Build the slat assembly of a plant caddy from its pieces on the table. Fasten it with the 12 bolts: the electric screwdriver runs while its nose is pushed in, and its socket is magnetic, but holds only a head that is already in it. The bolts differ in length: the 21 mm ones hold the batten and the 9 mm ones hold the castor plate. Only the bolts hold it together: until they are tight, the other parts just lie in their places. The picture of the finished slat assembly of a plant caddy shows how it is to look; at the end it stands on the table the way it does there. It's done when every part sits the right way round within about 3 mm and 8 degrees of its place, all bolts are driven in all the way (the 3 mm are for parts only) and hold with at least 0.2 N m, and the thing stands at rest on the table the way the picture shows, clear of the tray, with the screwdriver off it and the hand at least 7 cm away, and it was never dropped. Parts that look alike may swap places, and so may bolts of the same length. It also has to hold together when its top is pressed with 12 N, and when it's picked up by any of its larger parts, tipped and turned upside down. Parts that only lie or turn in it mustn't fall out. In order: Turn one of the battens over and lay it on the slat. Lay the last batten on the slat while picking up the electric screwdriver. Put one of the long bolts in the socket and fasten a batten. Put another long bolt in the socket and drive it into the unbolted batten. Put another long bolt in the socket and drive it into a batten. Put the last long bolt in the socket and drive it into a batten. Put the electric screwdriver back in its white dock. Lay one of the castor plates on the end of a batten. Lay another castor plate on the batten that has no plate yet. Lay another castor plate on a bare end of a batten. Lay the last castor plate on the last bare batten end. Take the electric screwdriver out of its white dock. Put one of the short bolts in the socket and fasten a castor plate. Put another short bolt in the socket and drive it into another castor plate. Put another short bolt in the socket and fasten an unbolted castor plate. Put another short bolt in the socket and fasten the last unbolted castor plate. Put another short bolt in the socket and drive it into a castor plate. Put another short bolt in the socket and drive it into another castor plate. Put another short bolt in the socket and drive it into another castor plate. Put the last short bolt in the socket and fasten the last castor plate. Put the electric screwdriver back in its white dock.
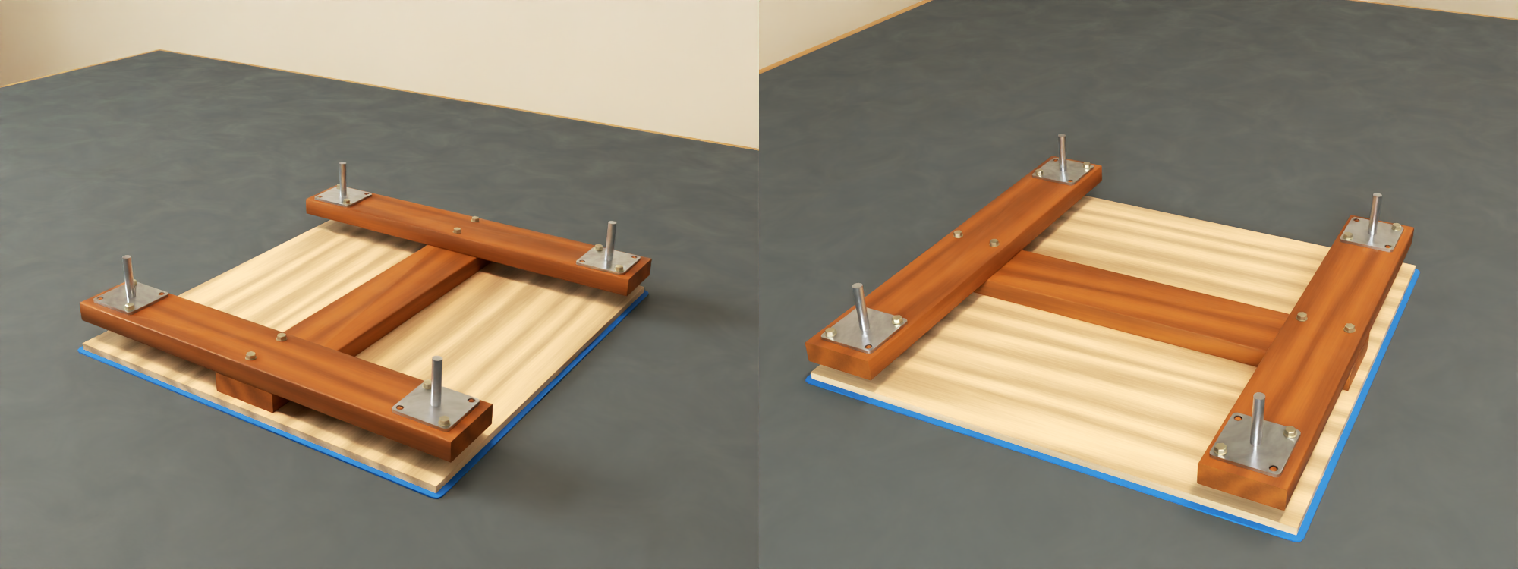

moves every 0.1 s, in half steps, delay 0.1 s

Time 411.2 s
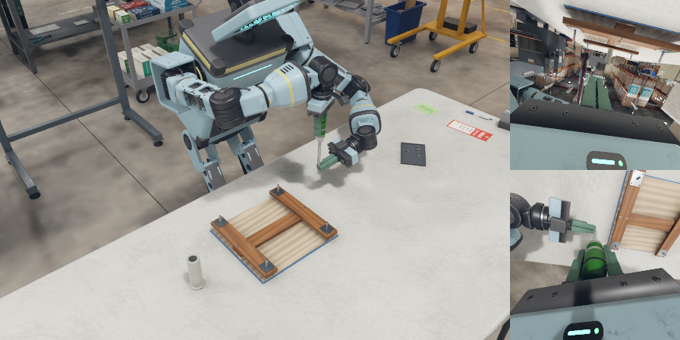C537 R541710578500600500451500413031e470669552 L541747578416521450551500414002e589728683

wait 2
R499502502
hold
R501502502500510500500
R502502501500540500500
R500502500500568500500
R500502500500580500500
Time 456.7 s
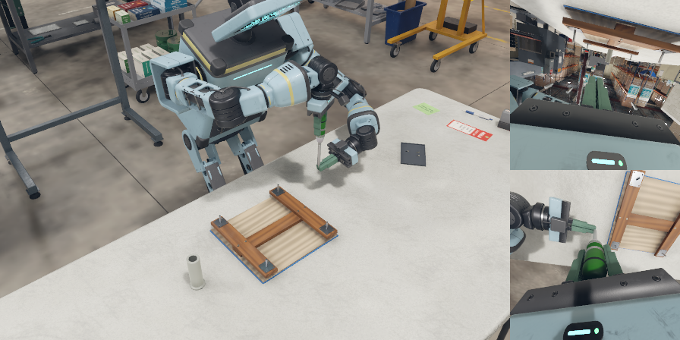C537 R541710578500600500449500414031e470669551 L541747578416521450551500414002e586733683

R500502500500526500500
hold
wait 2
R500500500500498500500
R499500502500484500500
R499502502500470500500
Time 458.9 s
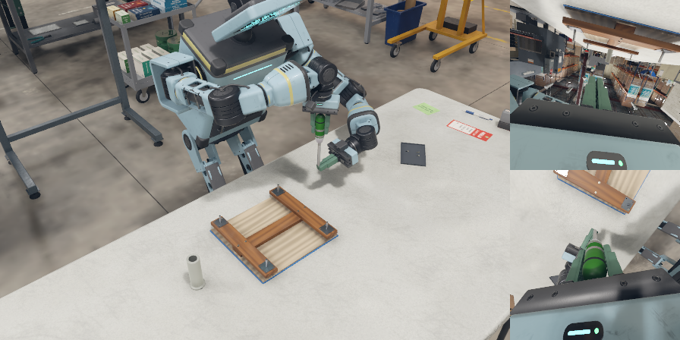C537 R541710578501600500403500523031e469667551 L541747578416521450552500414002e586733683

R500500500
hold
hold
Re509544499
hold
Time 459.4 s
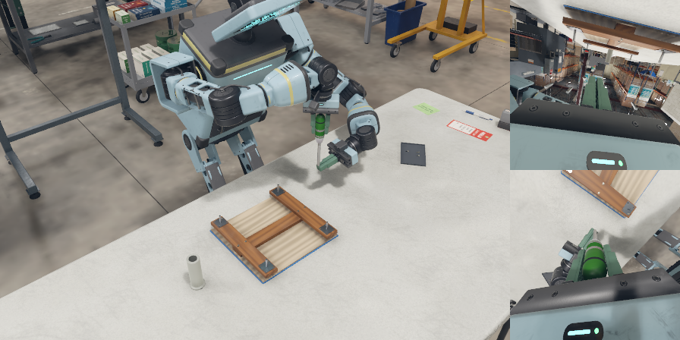C537 R541710578500600500401500516031e470667552 L541747578416521450552500414002e586733683

Re500506500
hold
L500500500499500502515
L500502500500500500506
R500494500 L500500500500500500500
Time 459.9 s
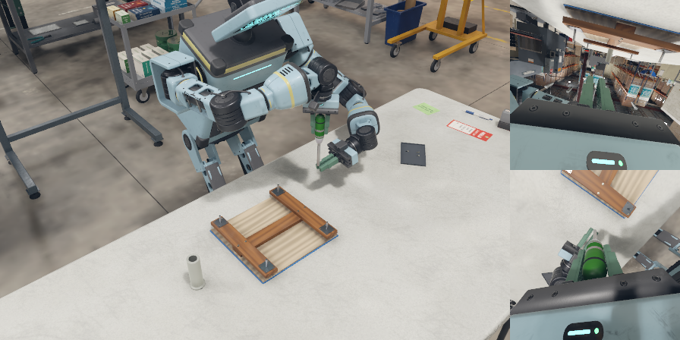C537 R541710578500600500401500516031e470672551 L541747578416521450551500414009e585733683

R500478500e497472503
R499474502e495462503
R499482502 Le500502500
R500496500
hold
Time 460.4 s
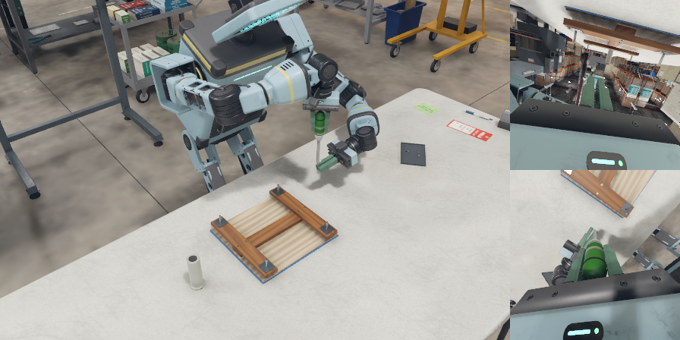C537 R541707578500600500401500516031e470667552 L541747578416521450551500414005e586734683

hold
hold
hold
R496498499 L507498504500500500504
R483492493500496500500 L523494513
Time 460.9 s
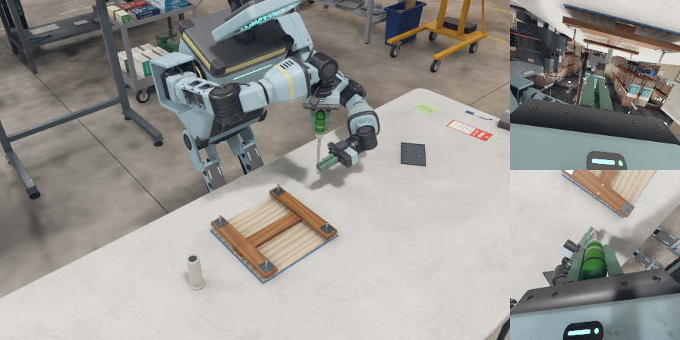C537 R541707578500600500401500516031e470666552 L541747578416521450551500414005e585733683

R465490483500492500500 L542492526495502494500
R442500470500486500500 L562494538485506481500
R422512461502482501500 L572500543471512466500
R411516456502480501500 L575510542455520449500
R407516455500480500500 L575518542445528435500
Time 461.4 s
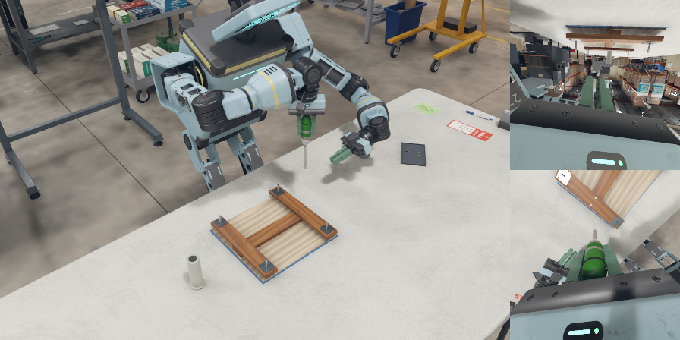C537 R529707572500600500400500506031e458667545 L554746586417527451546483413008e589729690

R409514455499480502500 L576520544442536430500e521472525
R411514456501478502500 L576520546444540430500
R412516454501478502500 L576520544447546434500
R412516454500480500500 L574518544449550434500
R409518455500480500500 L574518544453554435500
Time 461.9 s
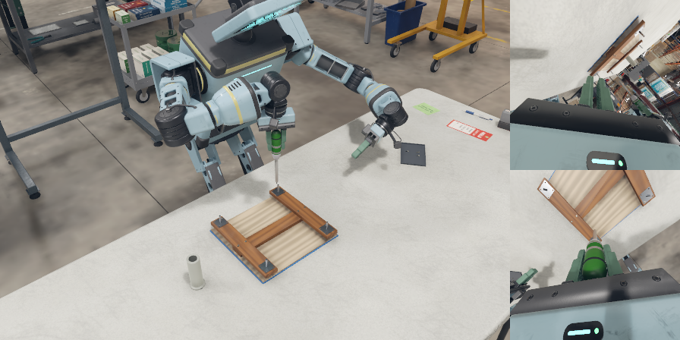C537 R502712558500600500401500484031e433673536 L577751599429556457480425437008e594723696

R407516457500478500500e397512502 L576518544455558436500
R409516457499478502500 L576518544458564439500e513472512
R410514458499480502500 L578518547461568442500
R410514458500480500500 L578516545465570443500
R411516456500480500500 L578518545469574444500
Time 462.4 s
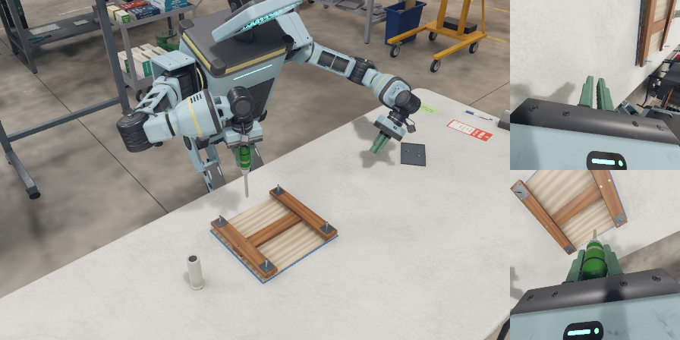C537 R479717547500600500406500466031e405677537 L596756611444576466422439492008e597716701

R411516456500478500500 L576516544474578448500
R418522460499480502500 L578516545478580449500
R438540470499486502500 L580516547481584452500
R464554483500492500500 L581516548484586455500
R484558491 L582516546490588457500e507476504
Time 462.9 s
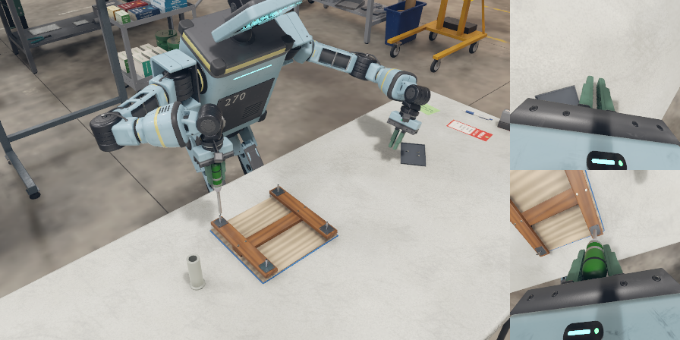C537 R456725535500600500414500449031e382681545 L620761625468593481429490570008e599712702

R497546497 L580516546494590458500
R500524500 L580514546499590462500
L578516547504588468500
L567524541506578473500
L553534531506562479500
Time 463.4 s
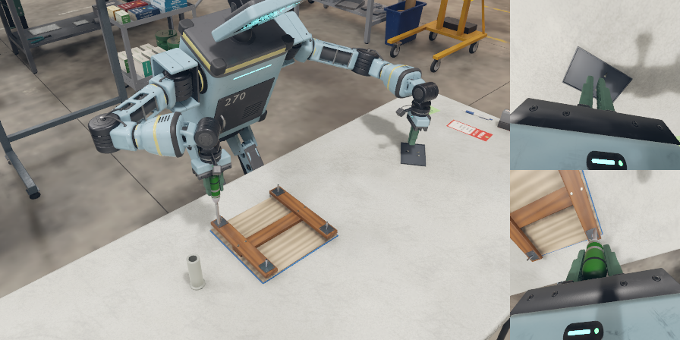C537 R455734535500600500414500449031e379684547 L641765638493600496504504600008e600707703

L528544517504534489500
L507544504
L500526500501500498500
hold
L498500499
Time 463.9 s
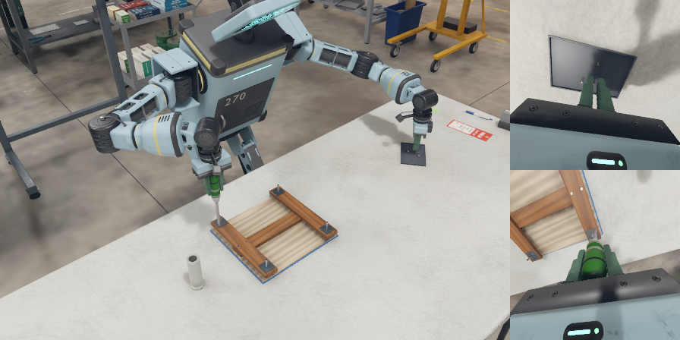C537 R455734535500600500414500449031e379684547 L647774642500600500526500597008e600709702

hold
hold
hold
hold
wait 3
R500500500
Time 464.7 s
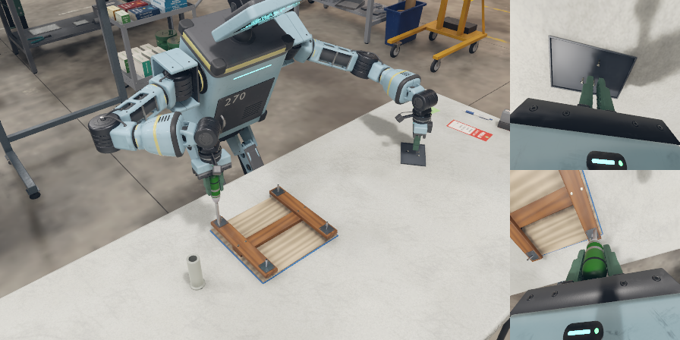C537 R455734535500600500414500449031e379684547 L647774642500600500525500597008e600709702

R501502498
R501504498
R500506500
R500506500
R500504500
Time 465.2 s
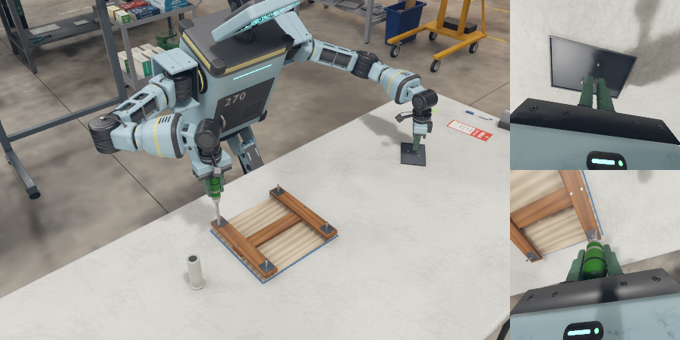C537 R455735534500600500414500449031e379684547 L647774642500600500525500597008e600709702

R500504500
hold
R500500500
hold
hold
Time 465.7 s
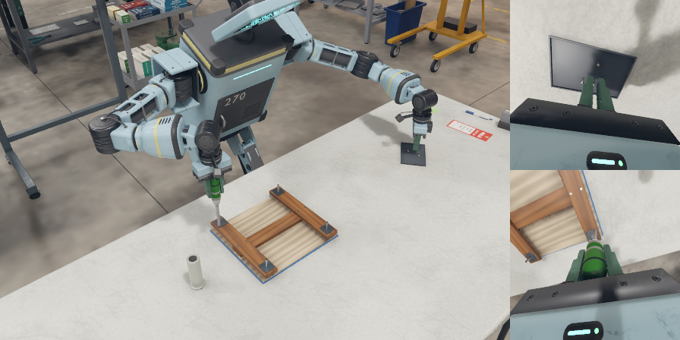C537 R455736534500600500414500449031e379684547 L647774642500600500525500597008e600709702

hold
hold
R500500500
R500504500
R500508500
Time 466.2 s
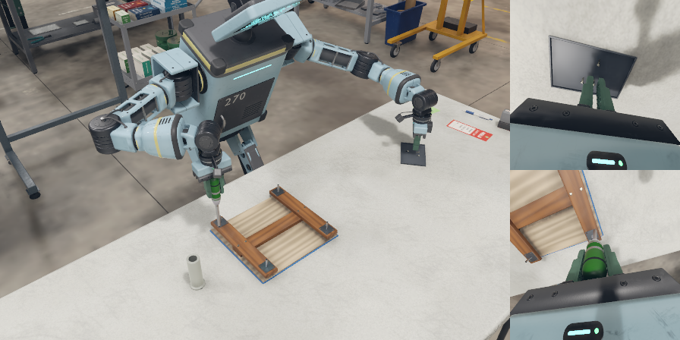C537 R455736534500600500414500449031e379684547 L647774642500600500525500597008e600709702

R500510500
R500512500
R500508500
hold
hold
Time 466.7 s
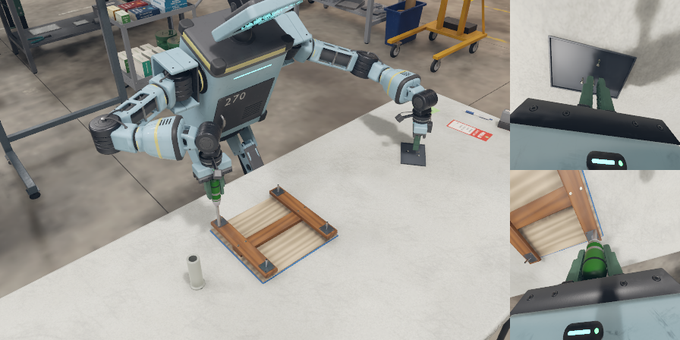C537 R455737534500600500414500449031e379685547 L647774642500600500525500597008e600709702

hold
hold
hold
Re502520501
R500508500
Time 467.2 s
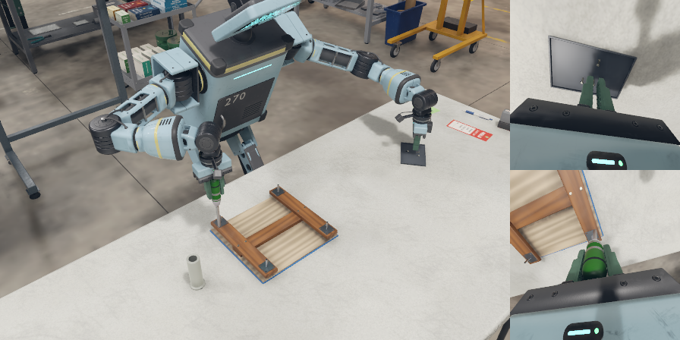C537 R455737534500600500414500449031e379685547 L646774642500600500525500597008e600709702

hold
hold
L502504499500498500500
R500508500 L502508499500496500500
L501510498500494500500
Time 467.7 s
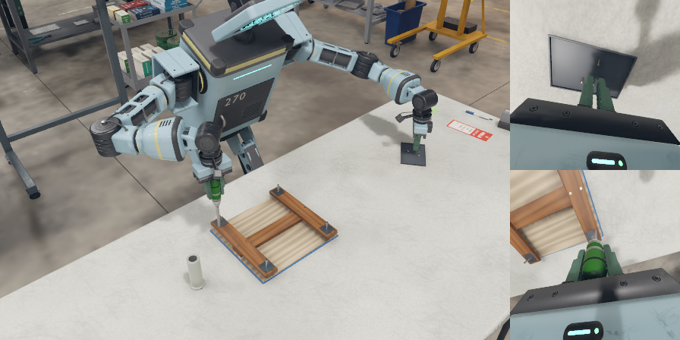C537 R455738534500600500414500449031e379687547 L647775642500600500524500597008e600709702

R500508500 L501512498500494500500
R500508500 L502512499500496500500
R500510500 L502510499500496500500
L501510498
L500510500
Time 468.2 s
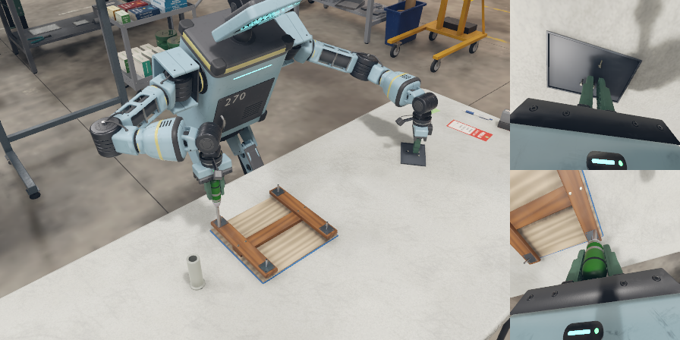C537 R455738534500600500414500449031e380687547 L647778641500600500520500598008e599711701

L500510500
L500510500
R500508500 L501508498
L500500500
hold
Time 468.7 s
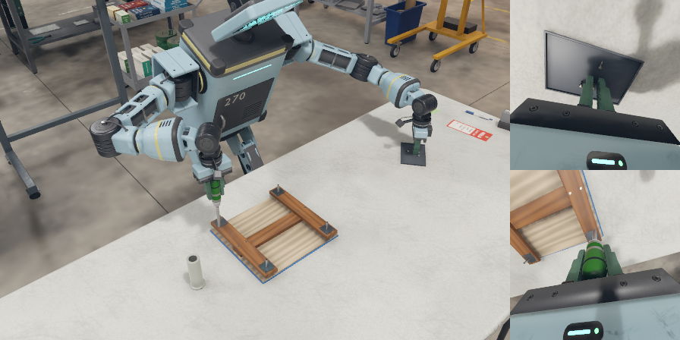C537 R455738534500600500414500449031e380687547 L647779641500600499520501598009e599711700

R500508500
hold
hold
hold
L501500498500500500492
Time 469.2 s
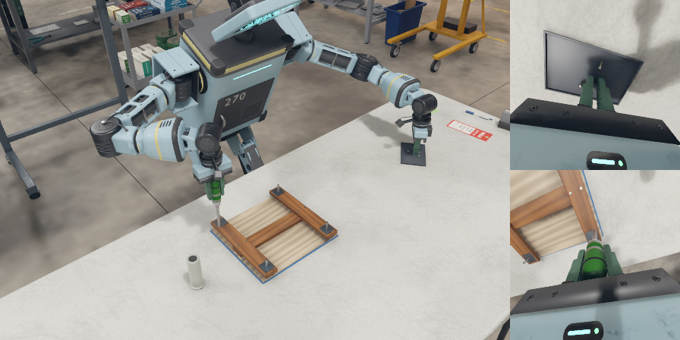C537 R455738534500600500414500448031e380688547 L647779641500600500520500598008e599711700

hold
R500510500
hold
hold
hold
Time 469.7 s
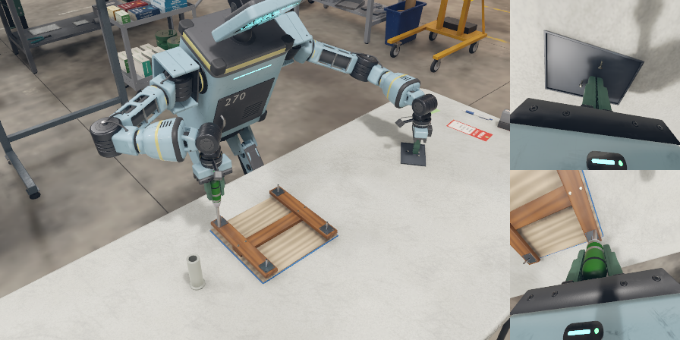C537 R455738534500600500414500449031e379688547 L647779641500600500520501598002e599711700

hold
hold
hold
hold
R499494502
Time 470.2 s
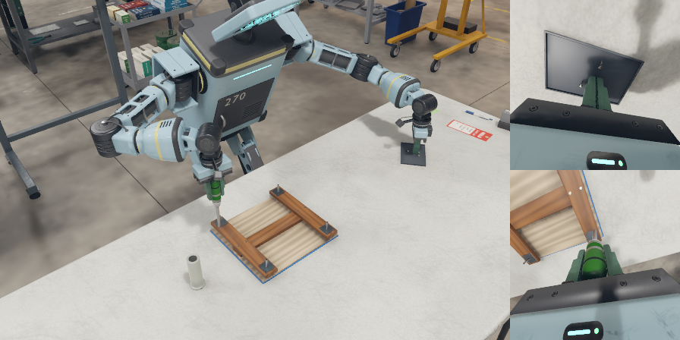C537 R455738534500600500414500449031e380688547 L647779641500600499520501598002e599711700

R497480503
R488482517
R479484533
R491492537
R508498534
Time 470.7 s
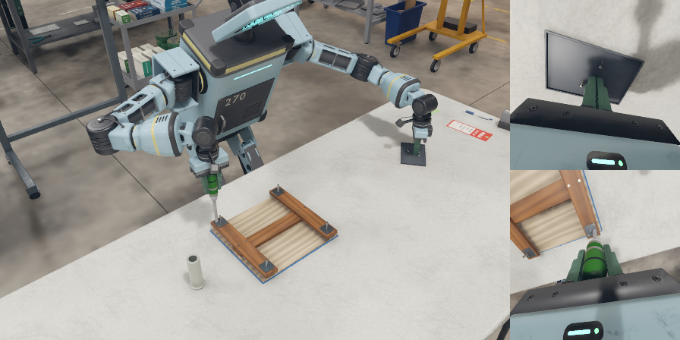C537 R453735538500600500414500449031e377686549 L647779641500600500520500598002e599711700

R521504525 L500502500
R522506517
R514504510
hold
hold
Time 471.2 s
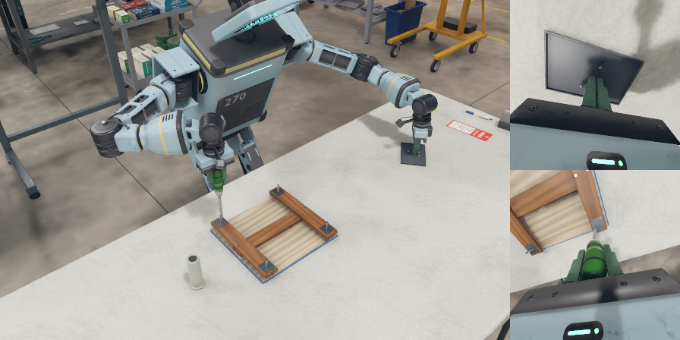C537 R457736544500600500414500449031e380687547 L647779641500600500520500598002e599711700

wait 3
R498500499
R499504498
R501506498
R501506498
R500504500
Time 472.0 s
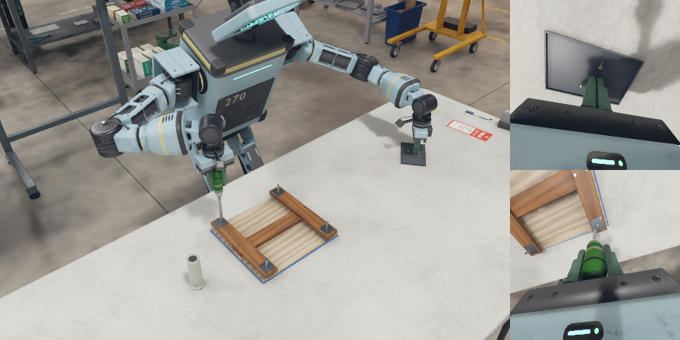C537 R457737544500600500414500449031e380688547 L647779641500600500520500598002e599711700

R500502500
R500500500
hold
hold
hold
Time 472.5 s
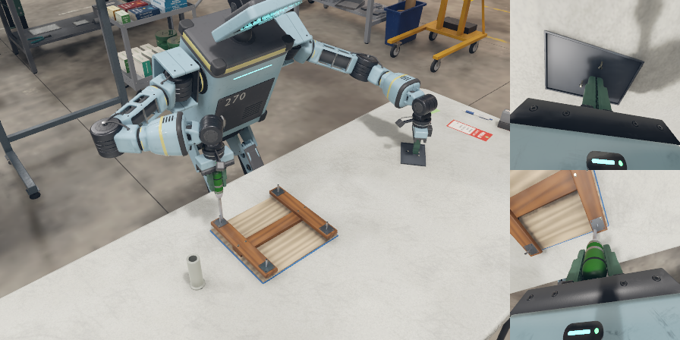C537 R457738544500600500414500449031e380688547 L647779641500600500520500598002e599711700

hold
R500504500
R500506500
R500510500
hold
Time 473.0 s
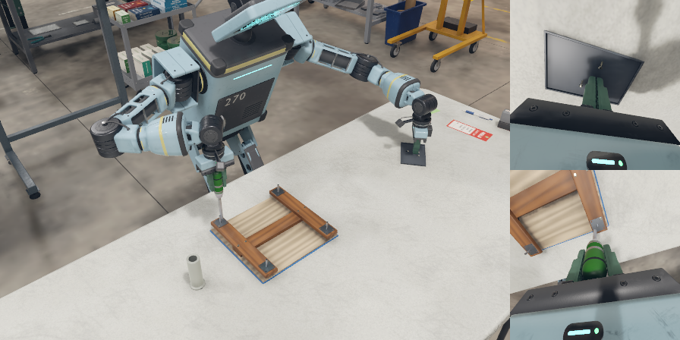C537 R457738544500600500414500449031e380688547 L647779641500600500520500598002e599711700

hold
R501508498
hold
hold
R500506500500500500500
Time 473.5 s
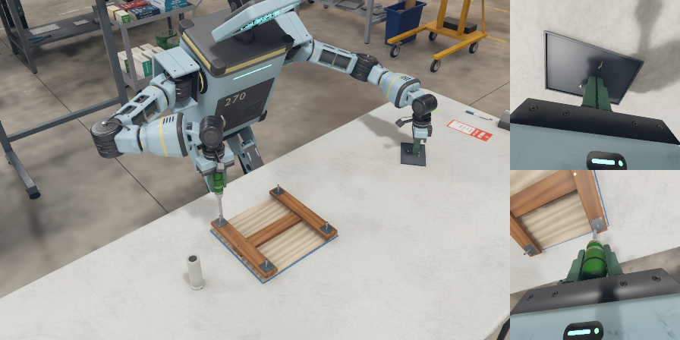C537 R457738544500600500414500449031e380688547 L647779641500600500520501598002e599711700

hold
hold
R500504500 L500498500
R498486499 L500482500
R500464500 L499460498
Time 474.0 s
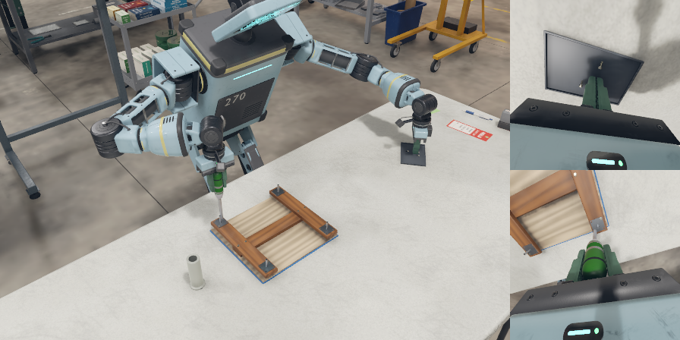C537 R457738544500600500414500449031e380688547 L647779641500600500520500598002e599711700

R505438504 L492442493499494502500
R517420507 L480436490498484506500
R543432517 L457452476495456515500
R569456527 L435472461492428525500
R588470533e600494460 L420486453494416532500
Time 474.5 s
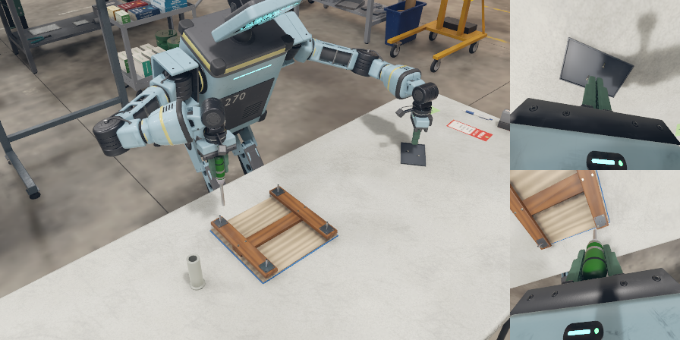C537 R461723546500600500414500449031e386685543 L642765638495600497503503600002e600708703

R594474535e605480465 L417488451498414535500
R596474536e604466475 L415490451503416539500e494514494
R593474537e601454485 L415490451506416542500
R594474535e600456493 L415486451510416543500
R592478535 L414490453516420545500
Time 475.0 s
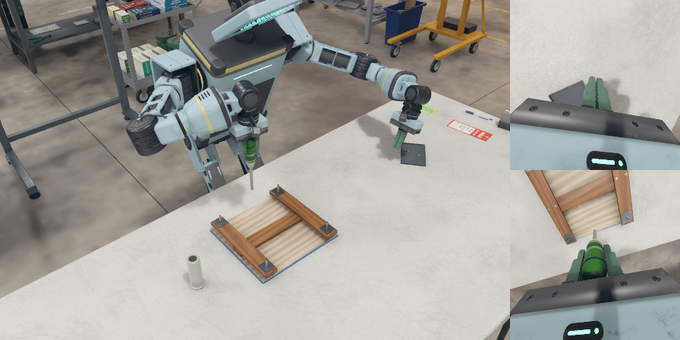C537 R486715556499600500414500449031e414678536 L619761624471594482430492571002e599712702

R593474537e598466507 L417484451519422546500
R593476539e596456515 L414488453523424549500
R593474537 L416486453526428552500
R591478536 L418486454530430553500
R593476537e592476533 L419484450534434554500
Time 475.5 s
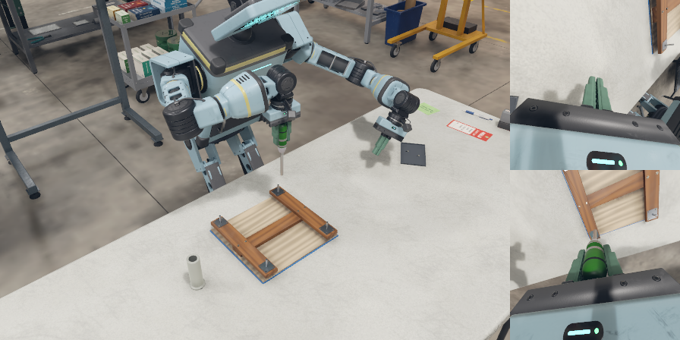C537 R512709566499600500414500449031e442669538 L596758611449580469415447504002e596718699

R593476537 L419486452537436557500
R591476536 L418484454541440559500
R586478535 L420480454543444559500e488522484
R562496523 L418484454546448562500
R532516512 L418484454547452565500
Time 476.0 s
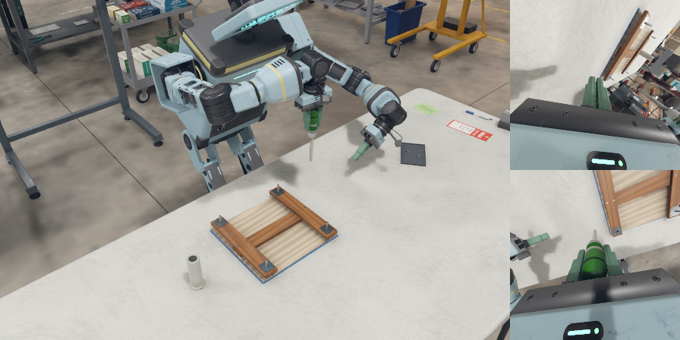C537 R537703577499600501414500449031e466664550 L574753598431560459469425442002e592726695

R512516502 L417484451551456566500
R502506499500498500500 L419484452553462565500
L420484454553466565500
R499498502500500500500 L426486456552472562500
L440488465544480553500e480518475
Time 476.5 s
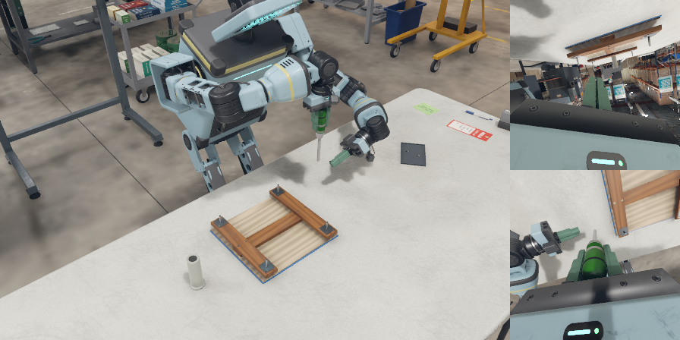C537 R541706578499600500415500448031e470665552 L552749584419534452536464414002e586734687

L456490474534486540500
L476494484518492522500
R500498500
hold
hold
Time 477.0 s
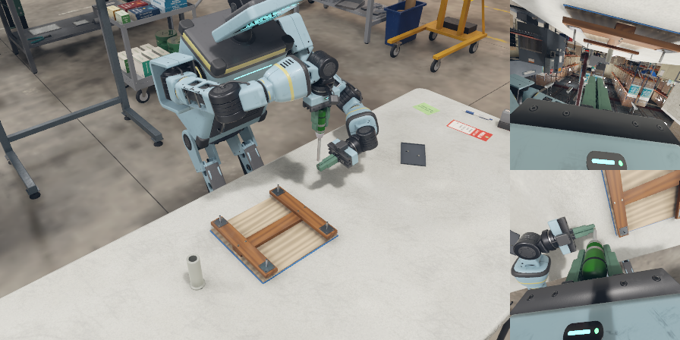C537 R541706578500600500414500448031e470665552 L541747578416521450551500414002e582737682

L499500502500500500500
hold
L500500500
R501504498500494500500
R503512497500480500500
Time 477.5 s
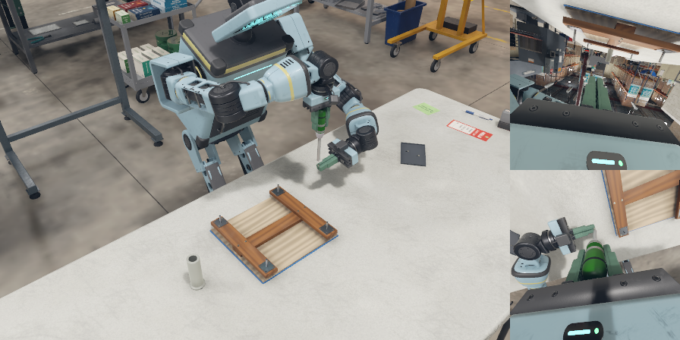C537 R541706578500600500415500448031e470665552 L541747578416521450551500414002e582737683

R504518495498470499500
R502514499498466499500
R500510500500466500500
R500506500500466500500
R500504500500466500500
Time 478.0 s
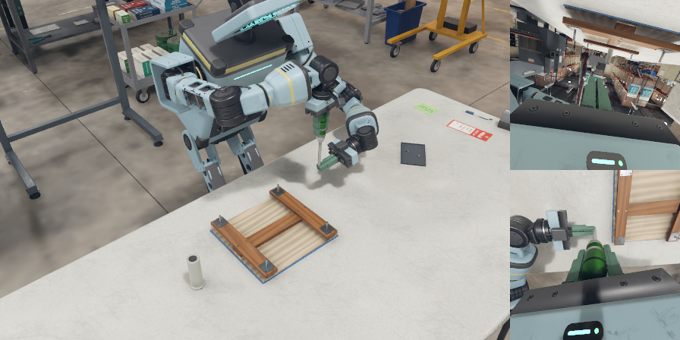C537 R542709578500600500431500428031e470668552 L541747578416521450551500414002e582737683

R500504500500466500500
R499502502500472500500
hold
R500502500
R500502500502500501500
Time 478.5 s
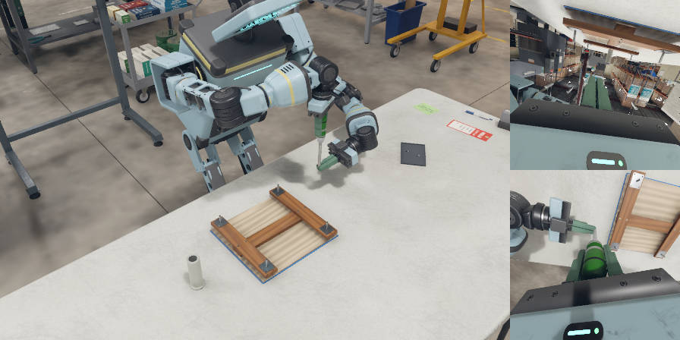C537 R542710578500600499452500413031e470669552 L541747578416521450551500414002e582737683

hold
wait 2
R499502502
R497502503500508500500
R497500503500538500500
R498500501500566500500
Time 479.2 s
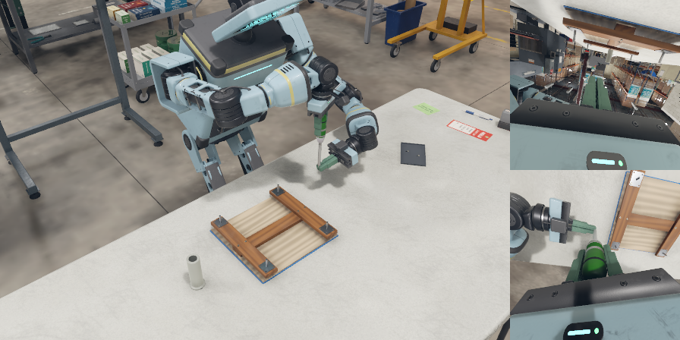C537 R542710578500600500446500416031e470669552 L541747578416521450551500414002e582737683

R499502502500578500500
R500500500500580500500
R500500500500578500500
R498500499500578500500
R498500499500580500500
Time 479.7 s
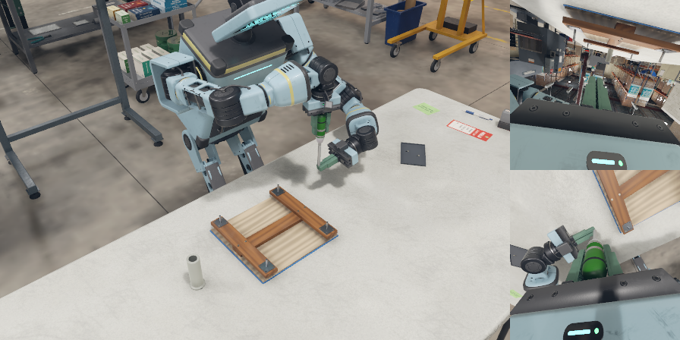C537 R541710578500600500406500466031e470668552 L541747578416521450551500414001e582737683

R498500499500580500500
R500502500500576500500
R500502500500550500500
R500502500500516500500
R500502500500484500500
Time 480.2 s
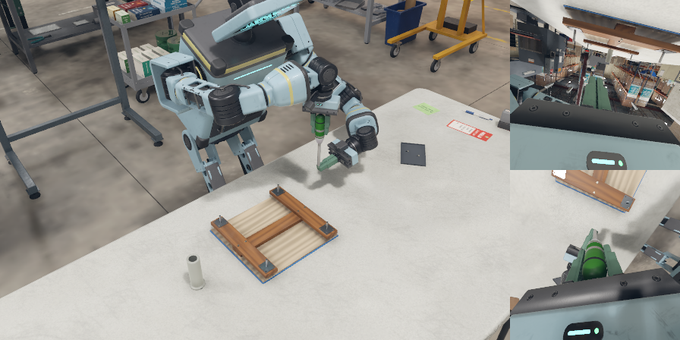C537 R541710578500600500405500532031e470667552 L541747578416521450551500414001e582737683

R500502500500466500500
R500500500500474500500
R500500500500490500500
hold
hold
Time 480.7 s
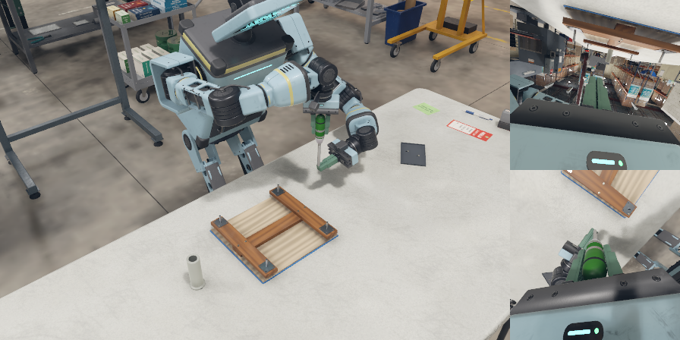C537 R541711578500600500401500516031e470667551 L541747578416521450551500414001e582737683

Re506526500
hold
hold
R499500502
hold
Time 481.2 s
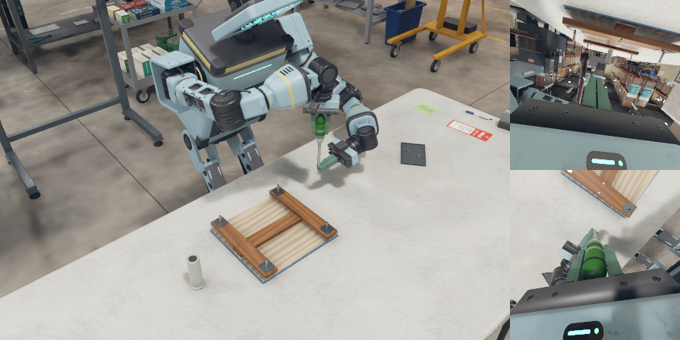C537 R541711578500600500401500516031e470671551 L541747578416521450551500414001e582737683

L500500500500500500514
L500500500500500500507
hold
hold
hold
